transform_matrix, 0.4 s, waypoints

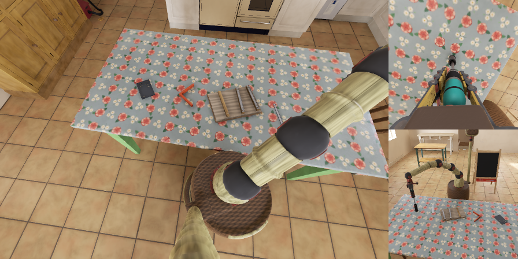R 268 -724 1028, -2 2 -100, -100 9 2, 34. Base. Camera 31 163 1624, 38 -12 -91, -31 -95 0
matrix: -0.088 -0.996 -0.017 0.268 -0.996 0.088 0.018 -0.724 -0.016 0.018 -1.000 1.028; gripper: 0.034
base: 0.000 0.000 0.000

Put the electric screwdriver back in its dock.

matrix: -0.088 -0.996 -0.016 0.268 -0.996 0.088 0.018 -0.724 -0.017 0.018 -1.000 0.955; gripper: 0.000
